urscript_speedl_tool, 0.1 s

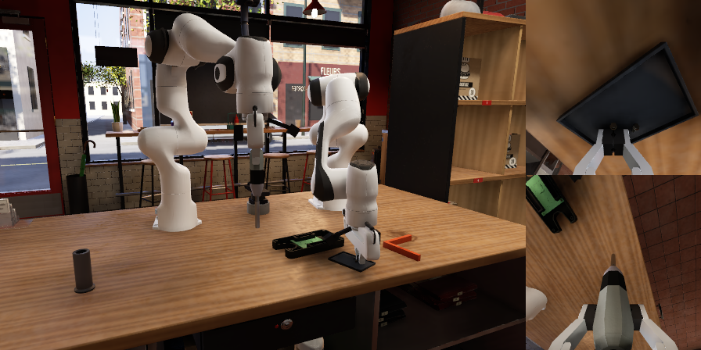R -17 120 868, 1 100 0, 2 0 -100, 34. L 287 433 978, 3 100 0, -7 0 100, 2. Camera 451, 0 18 98, 100 0 0

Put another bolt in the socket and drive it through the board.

speedl(in_tool([0.084, -0.048, -0.005, 0.00, 0.00, 0.48]), a=5) # right
rq_move(255) # right
speedl(in_tool([0.003, -0.001, -0.092, -0.05, 0.04, -0.01]), a=5) # left
rq_move(255) # left
